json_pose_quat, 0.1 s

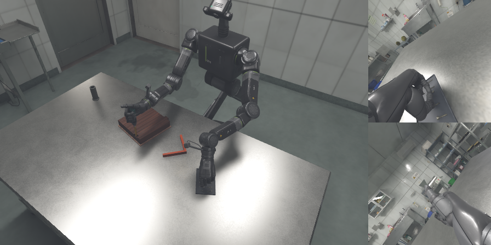R 761 24 227, 62 79 5, 78 -62 6, 0, tips 67 94 79, 22 47 75, 5 41 72, -12 38 69, -29 45 72. L 684 434 12, 4 3 -100, -77 -63 -5, 0, tips 17 -39 106, 19 -52 108, 6 -45 64, -10 -42 57, -22 -42 52. Base. Camera 1249 845 1059, -53 -51 -68, -69 72 1
{"right": {"position": [0.761, 0.024, 0.227], "rotation": [0.297, -0.612, -0.321, -0.659], "gripper": 0.000, "thumb": [0.067, 0.094, 0.079], "index": [0.022, 0.047, 0.075], "middle": [0.005, 0.041, 0.072], "ring": [-0.012, 0.038, 0.069], "little": [-0.029, 0.045, 0.072]}, "left": {"position": [0.684, 0.434, 0.012], "rotation": [0.024, -0.903, 0.429, -0.012], "gripper": 0.000, "thumb": [0.017, -0.039, 0.106], "index": [0.019, -0.052, 0.108], "middle": [0.006, -0.045, 0.064], "ring": [-0.010, -0.042, 0.057], "little": [-0.022, -0.042, 0.052]}, "base": [0.000, 0.000, 0.000]}

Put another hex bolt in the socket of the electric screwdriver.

{"right": {"position": [0.758, 0.025, 0.227], "rotation": [0.326, -0.597, -0.341, -0.649], "thumb": [0.065, 0.095, 0.079], "index": [0.022, 0.047, 0.072], "middle": [0.005, 0.043, 0.067], "ring": [-0.012, 0.039, 0.065]}, "left": {"position": [0.684, 0.433, 0.012], "thumb": [0.018, -0.044, 0.104], "index": [0.020, -0.048, 0.106], "middle": [0.006, -0.044, 0.064], "little": [-0.021, -0.042, 0.051]}}
